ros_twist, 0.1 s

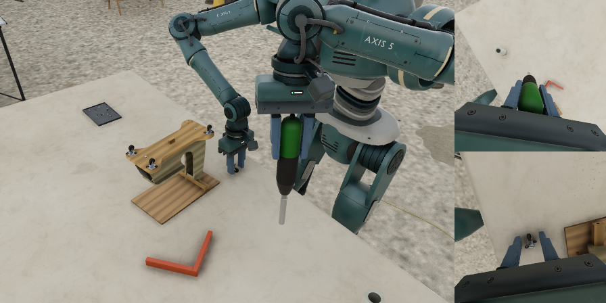R 296 -145 23, 1 0 -100, 99 14 1, 36. L 510 264 424, 7 12 -99, 82 -58 -1, 34. Base. Camera 896 612 800, -48 -64 -60, -80 60 0

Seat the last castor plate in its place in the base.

right_twist: {linear: {x: 0.000, y: -0.005, z: -0.031}, angular: {x: 0.00, y: 0.00, z: 0.00}}
right_gripper: {position: 0.036}
left_twist: {linear: {x: 0.000, y: 0.000, z: 0.000}, angular: {x: 0.00, y: 0.00, z: 0.00}}
left_gripper: {position: 0.000}
cmd_vel: {linear: {x: 0.000, y: 0.000}, angular: {z: 0.00}}
